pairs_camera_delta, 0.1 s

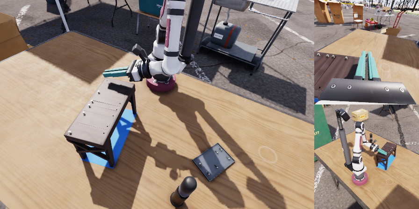R -190 -120 605, -96 4 28, 16 -73 66, 6. Camera 619, 7 -65 -76

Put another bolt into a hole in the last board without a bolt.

position x=-1 y=+7 z=+9 rotation rx=+0.8 ry=+0.1 rz=-0.4 grip=-3
